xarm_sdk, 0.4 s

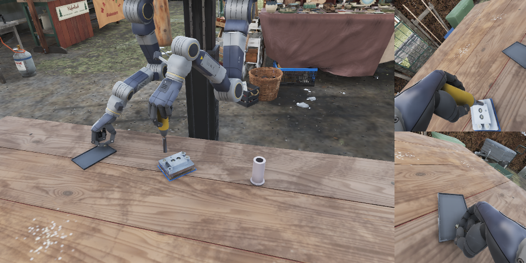R 430 -272 16, 22 15 -96, 56 -83 0, 0, tips 18 40 105, 19 55 107, 7 44 67, -10 42 60, -21 41 54. L 492 26 214, -8 -3 -100, -91 41 6, 28, tips 16 -24 124, 23 -67 125, 6 -66 125, -11 -43 56, -22 -42 51. Base. Camera 1216 359 662, -81 -24 -54, -26 96 -4
right.set_servo_cartesian([429.7, -271.8, 15.9, -179.8, -15.3, 33.8])
right.set_gripper_position(0)
right.move_thumb(18.3, 39.6, 105.2)
right.move_index(18.9, 54.9, 107.0)
right.move_middle(6.6, 43.5, 67.0)
right.move_ring(-10.3, 41.9, 59.6)
right.move_little(-21.4, 41.0, 53.8)
left.set_servo_cartesian([492.4, 26.3, 214.1, 176.4, -3.6, -114.0])
left.set_gripper_position(245)
left.move_thumb(16.3, -24.2, 124.2)
left.move_index(23.4, -67.2, 124.8)
left.move_middle(6.0, -66.5, 124.9)
left.move_ring(-10.6, -42.6, 55.9)
left.move_little(-21.7, -41.6, 50.6)
base.move(0.0, 0.0, 0.0)

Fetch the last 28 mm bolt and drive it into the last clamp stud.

right.set_servo_cartesian([433.9, -229.0, 47.1, -178.1, -17.1, 44.1])
right.move_thumb(19.3, 44.7, 102.3)
right.move_index(19.9, 49.9, 105.0)
right.move_middle(6.6, 44.3, 63.0)
right.move_ring(-10.3, 42.9, 57.5)
right.move_little(-21.4, 41.0, 51.8)
left.set_servo_cartesian([469.1, 68.0, 217.9, 170.1, -17.3, -92.6])
left.set_gripper_position(109)
left.move_thumb(18.5, -54.9, 113.2)
left.move_index(21.5, -52.8, 120.4)
left.move_middle(6.1, -54.7, 120.1)
left.move_ring(-10.7, -42.8, 55.6)
left.move_little(-20.9, -40.7, 51.3)
